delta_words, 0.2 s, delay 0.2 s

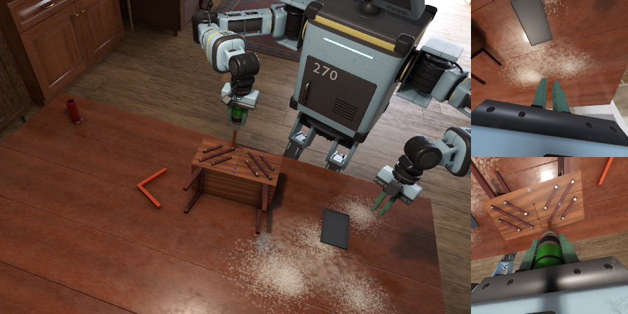R 73 724 858, 0 100 1, -96 -1 29, 37. L 492 767 550, -25 94 -24, 68 -1 -73, 12. Base. Camera 1019, 7 73 69, 100 -9 0

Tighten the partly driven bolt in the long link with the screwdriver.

R down 3 tipaway 0 close 37 L right 0 B500500500
